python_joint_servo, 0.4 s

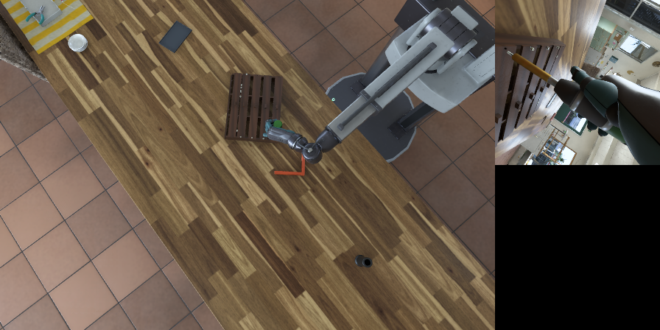R joints -3 77 143 -76 -80 15, 659 -189 179, -47 -85 -26, 88 -45 -11, 0, tips 64 97 78, 21 44 87, 5 34 82, -11 34 77, -28 41 74. Torso joints 663. Base. Camera 1005 122 1434, -11 -17 -98, -79 61 -2
arm.servo_j([-0.045, 1.336, 0.143, -1.326, -1.396, 0.264])
arm.gripper.move(0.000)
arm.move_thumb(0.064, 0.097, 0.078)
arm.move_index(0.021, 0.044, 0.087)
arm.move_middle(0.005, 0.034, 0.082)
arm.move_ring(-0.011, 0.034, 0.077)
arm.move_little(-0.028, 0.041, 0.074)
torso.move(0.663)
base.move(0.000, 0.000, 0.000)

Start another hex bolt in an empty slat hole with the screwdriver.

arm.servo_j([-0.045, 1.332, 0.144, -1.323, -1.395, 0.270])
arm.move_thumb(0.065, 0.095, 0.079)
arm.move_index(0.021, 0.041, 0.082)
arm.move_middle(0.005, 0.034, 0.074)
arm.move_ring(-0.011, 0.034, 0.072)
arm.move_little(-0.027, 0.041, 0.072)
